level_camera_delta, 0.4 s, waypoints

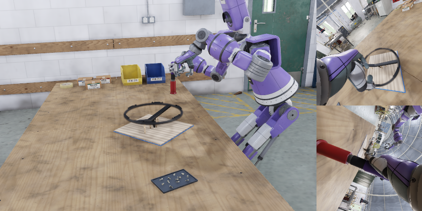R 43 476 2169, -91 27 -31, 31 -4 -95, 0, tips 65 96 80, 23 68 99, 5 59 92, -13 54 86. L 109 365 1496, 0 100 0, 99 0 -13, 13, tips 17 -27 106, 18 -67 108, 6 -44 74, -10 -40 66. Base. Camera 646, -1 32 95, 100 4 0

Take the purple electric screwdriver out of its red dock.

R499500498500500500500t499500500i499493494m500496495r500497495 L500500500500500500501i500500500m500500499r500500500 B500500500
